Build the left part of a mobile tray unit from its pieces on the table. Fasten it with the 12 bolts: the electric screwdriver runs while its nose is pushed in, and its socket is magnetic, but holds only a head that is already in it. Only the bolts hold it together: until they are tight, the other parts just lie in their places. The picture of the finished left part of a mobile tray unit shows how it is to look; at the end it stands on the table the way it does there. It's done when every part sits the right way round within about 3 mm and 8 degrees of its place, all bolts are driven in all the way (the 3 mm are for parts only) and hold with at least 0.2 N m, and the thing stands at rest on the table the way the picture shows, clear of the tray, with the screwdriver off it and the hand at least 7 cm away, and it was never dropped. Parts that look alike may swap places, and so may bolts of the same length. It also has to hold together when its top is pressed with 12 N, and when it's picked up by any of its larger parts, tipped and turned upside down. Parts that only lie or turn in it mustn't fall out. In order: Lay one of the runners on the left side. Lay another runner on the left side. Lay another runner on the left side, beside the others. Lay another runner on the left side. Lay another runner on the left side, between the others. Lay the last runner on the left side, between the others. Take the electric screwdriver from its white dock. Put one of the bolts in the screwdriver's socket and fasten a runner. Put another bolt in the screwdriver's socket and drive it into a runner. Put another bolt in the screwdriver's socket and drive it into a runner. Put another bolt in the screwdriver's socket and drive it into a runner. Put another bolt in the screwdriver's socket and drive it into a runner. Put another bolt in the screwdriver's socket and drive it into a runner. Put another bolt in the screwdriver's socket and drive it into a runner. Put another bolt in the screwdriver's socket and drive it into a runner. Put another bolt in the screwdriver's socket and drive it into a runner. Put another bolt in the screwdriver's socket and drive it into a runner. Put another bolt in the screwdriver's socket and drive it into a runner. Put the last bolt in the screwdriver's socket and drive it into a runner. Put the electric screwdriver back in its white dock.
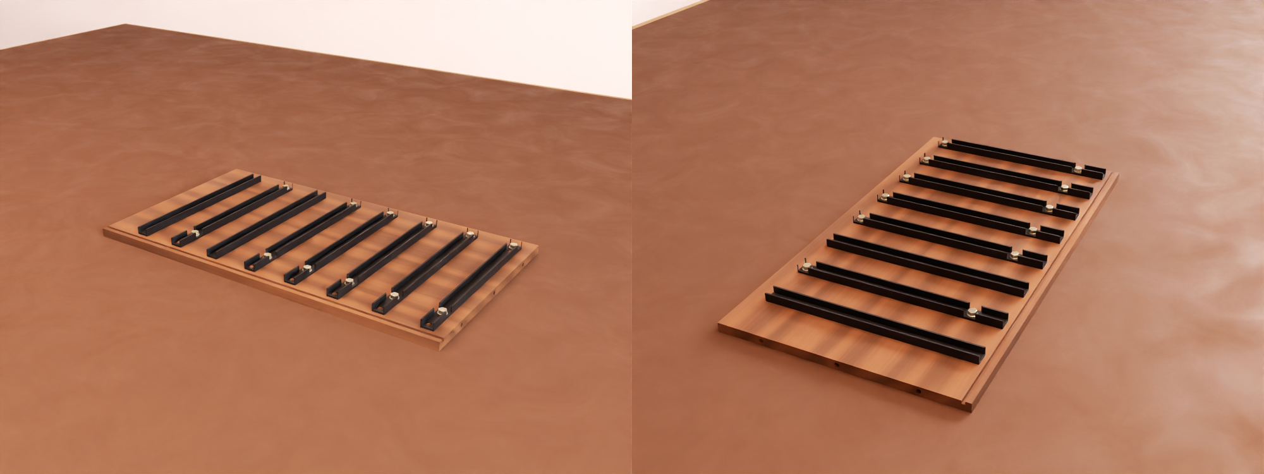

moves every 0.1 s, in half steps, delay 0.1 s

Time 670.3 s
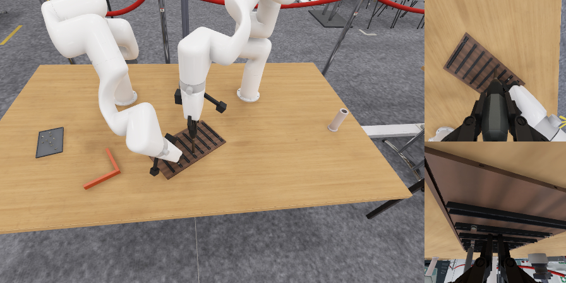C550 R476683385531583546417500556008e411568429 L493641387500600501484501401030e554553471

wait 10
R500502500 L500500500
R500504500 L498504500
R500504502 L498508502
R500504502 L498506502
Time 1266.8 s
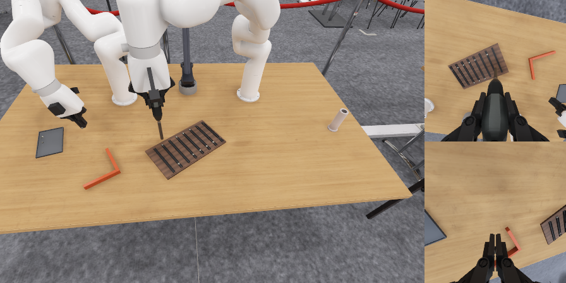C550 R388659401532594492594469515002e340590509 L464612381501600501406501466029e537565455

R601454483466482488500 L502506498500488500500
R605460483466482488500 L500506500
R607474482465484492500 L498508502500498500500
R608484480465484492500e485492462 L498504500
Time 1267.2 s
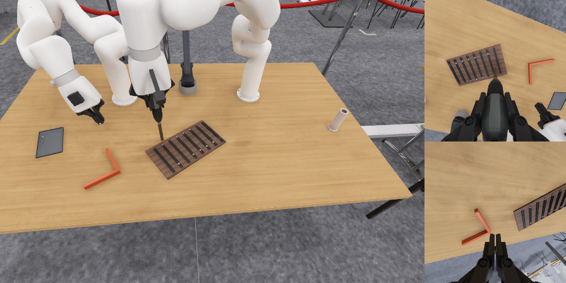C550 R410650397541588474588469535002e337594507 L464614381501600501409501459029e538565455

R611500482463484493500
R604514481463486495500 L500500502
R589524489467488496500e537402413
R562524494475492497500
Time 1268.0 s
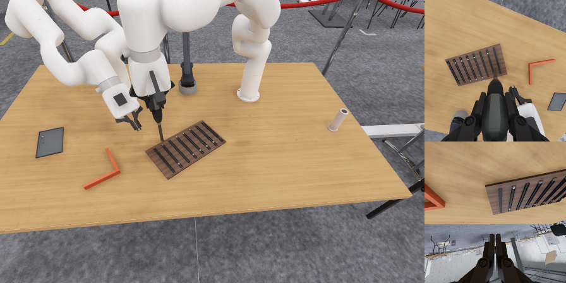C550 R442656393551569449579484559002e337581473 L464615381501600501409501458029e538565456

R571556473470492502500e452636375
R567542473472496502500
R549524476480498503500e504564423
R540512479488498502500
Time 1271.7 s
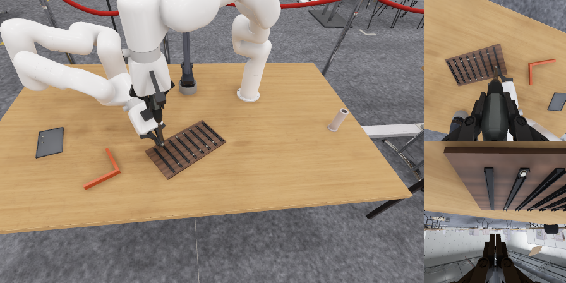C550 R461667384554556438576500565002e334605445 L464615381501600501409501458029e538565455

L498514500500508500500
L498516500500510500500
L500512498500508500500
R500498500 L500510500
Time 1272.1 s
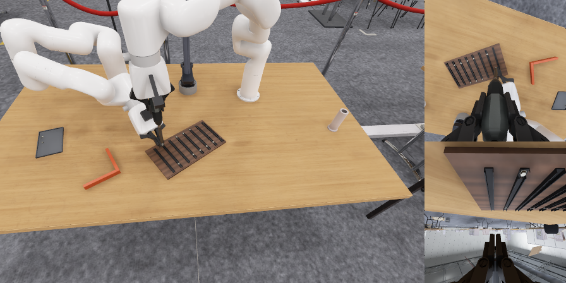C550 R461667384554556438576500565002e334605445 L464618381501600501407501464029e538565455

L500508500
L500506500
L500504500498498502500
L502502500500492500500
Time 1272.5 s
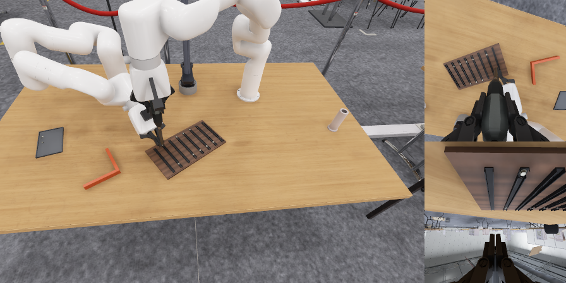C550 R461666384554557438576500565002e334605445 L464620381501600501407501464029e539564456

L500500500500486500500
L500502500500484500500
L500500500500484500500
L500502500500484500500
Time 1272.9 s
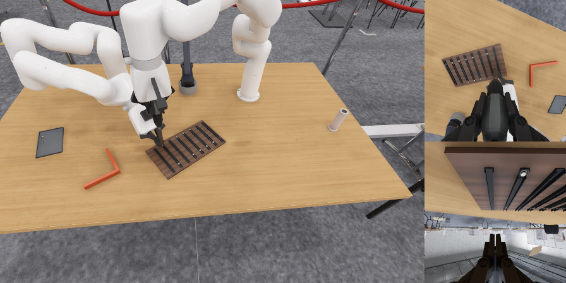C550 R461666384554557438576500565002e334605445 L464620381500600501411501454029e538564456

L500500500500488500500
L498500500500494500500
L498500500
hold
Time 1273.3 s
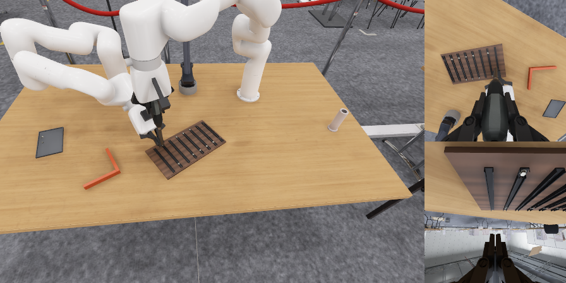C550 R461666384554557438576500565002e334605445 L464620381501600501414501449029e538564456

hold
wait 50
R500500500500498500514
R500500500500498500503
hold
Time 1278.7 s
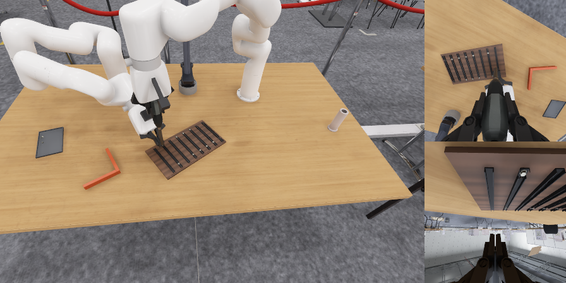C550 R461666384554557438575500566008e334604446 L464620381501600501414501449029e538564456

R498500500 L502498498
R496502502 L505494495
R495502507 L510494499
R493502511502498504509 L515494504
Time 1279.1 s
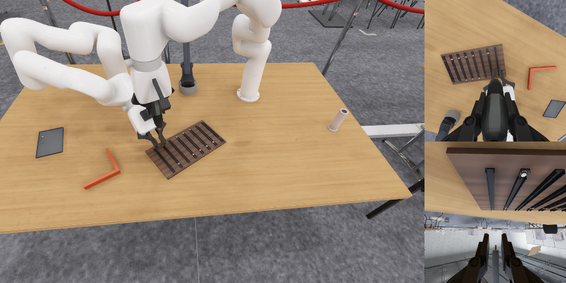C550 R460667385554557438575500566017e333604446 L465620380500600501414501449029e539564456

R498504514505492507500 L522496517
R502504516505486511500 L532498532
R508506517508480515500e523452489 L541502551
R514506518512474519500 L549510570
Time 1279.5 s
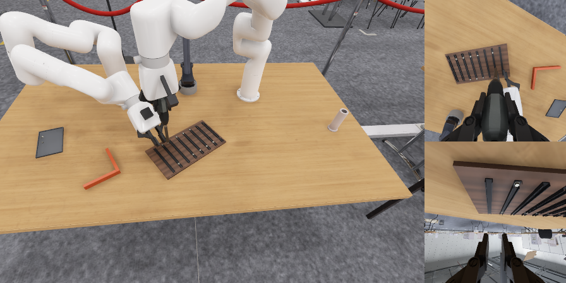C550 R461668388555564446568503573030e336596446 L471620387500600501414501449029e545557464

R518506518515472520500 L549516583500498500500
R520504518513470521500 L550518590
R523508519512468519500 L550520592
R521512520514468516500e576430482 L550526590
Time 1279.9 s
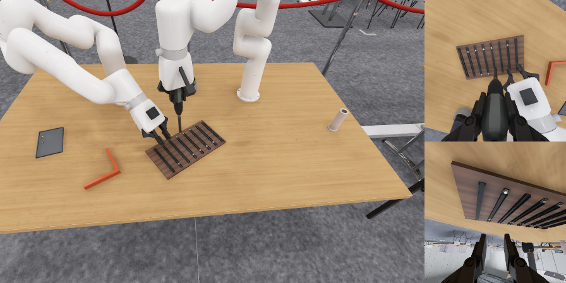C550 R465669392554576465551504586029e350579442 L482624405500600501414500448029e553550484

R522520517512472513500 L549528584
R524528515509478509500 L543528581
R523536519507484507500 L533526570
R520538516504492503500 L525528557
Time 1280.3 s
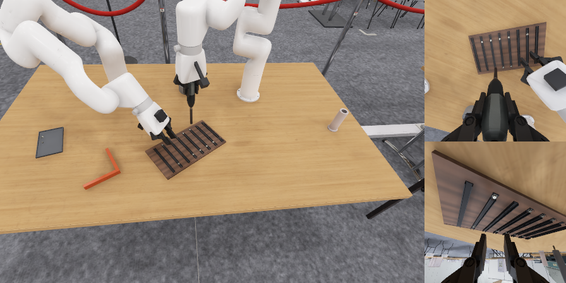C550 R470674396553582479535501594029e360575436 L491631422500600500414500448029e560549501

R514538514502496502500 L521532540
R507532507 L513532523
R500522502 L507530511502500500500
R500516502 L501524506
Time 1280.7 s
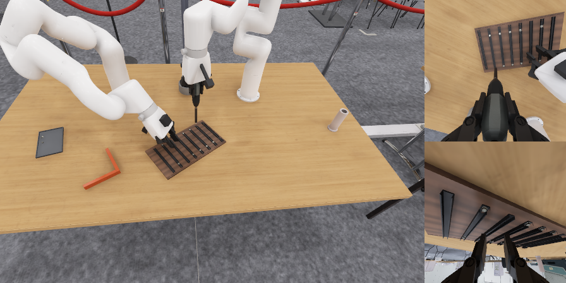C550 R472681398553583481533500594029e359581430 L494638428500600501415501448029e562549506

R498508500 L498518502
R500504500 L498510500
R500502500 L500504500
hold
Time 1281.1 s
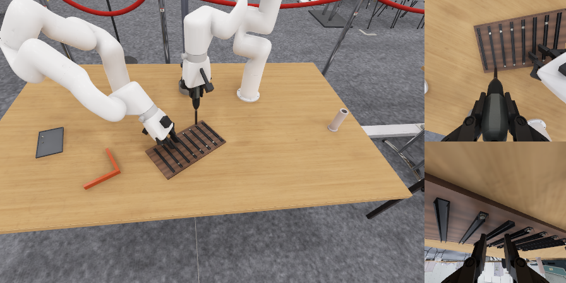C550 R472682398553583481534500594029e359582429 L494641428500600501414501448029e561549505

hold
hold
hold
hold
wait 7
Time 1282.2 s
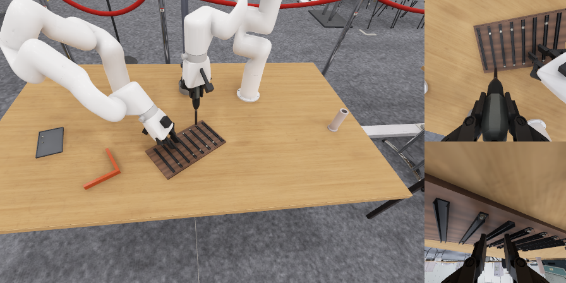C550 R472682398553583481534500594029e359582429 L494641428500600501414501448029e561549505

hold
hold
hold
hold
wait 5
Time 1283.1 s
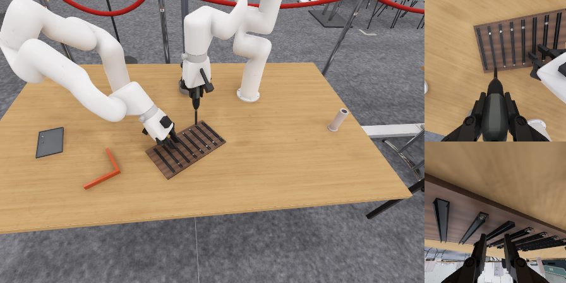C550 R472682398553583481534500594029e359582429 L494641428500600501414501448029e561549505

hold
hold
hold
hold
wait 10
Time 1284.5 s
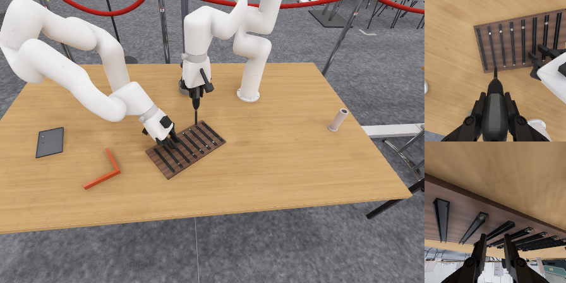C550 R472682398553583481534500594029e359582429 L494641428500600501414501448029e561549505

hold
hold
hold
hold
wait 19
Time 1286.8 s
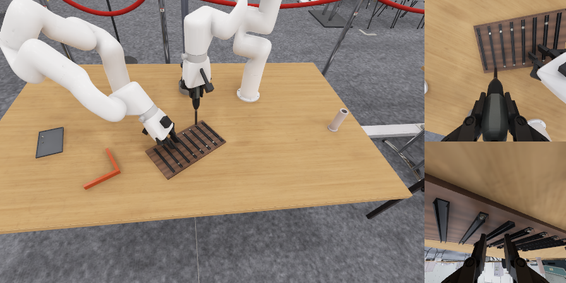C550 R472682398553583481534500594029e359582429 L494641428500600501414501448029e561549505

hold
hold
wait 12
R500502500 L500502500
R500504500 L502504500
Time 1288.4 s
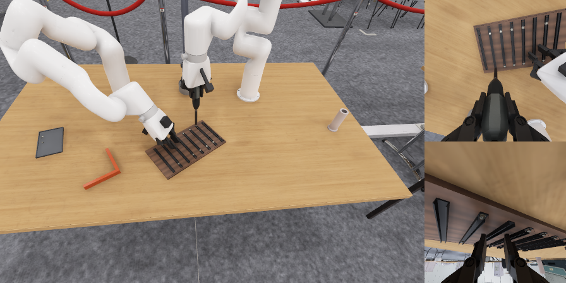C550 R472683398553583481534500594029e359582429 L494641428500600501414501448029e561549505

R500506500 L502506502
R500506500 L502504500
R500508498 L500504500
R498510498
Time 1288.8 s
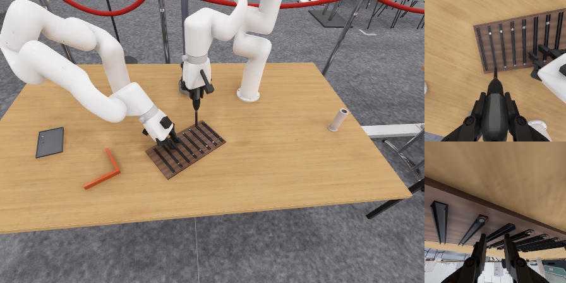C550 R472683398553583481533500594029e359583429 L494642428500600501414501448029e561549505

L500502502
R498512498
hold
hold
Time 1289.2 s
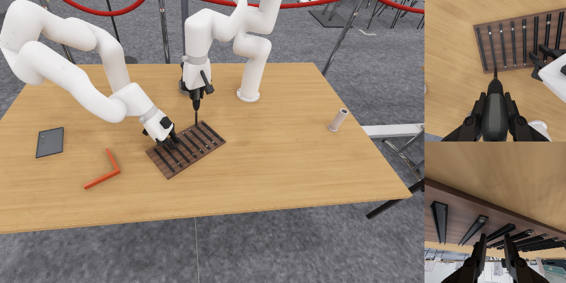C550 R472683398553583481533500594029e359583428 L494643429500600501414501448029e561549505

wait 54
L502500500
L502508502
L504514503
L504514503
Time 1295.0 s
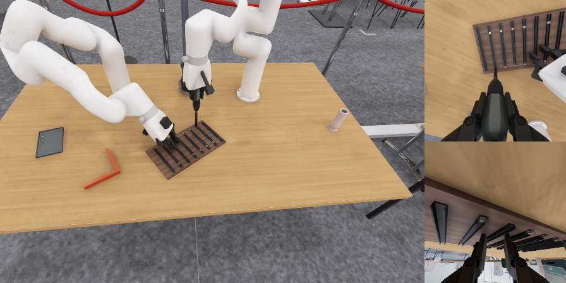C550 R472683398553583481533500594029e359583428 L494644429500600501415500448029e561549505

L505516505
L505514505
hold
hold
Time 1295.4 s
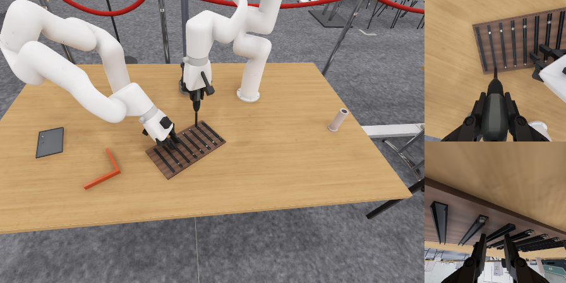C550 R472683398553583481533500594029e359583428 L494644429499600501415500448029e561549505

hold
hold
hold
hold
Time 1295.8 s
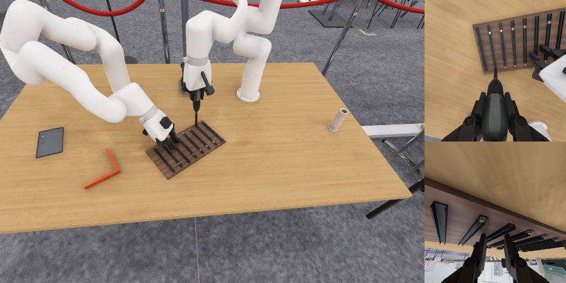C550 R472683398553583481533500594029e359583428 L494644429499600500415500448029e561549505

hold
L502514504
hold
hold
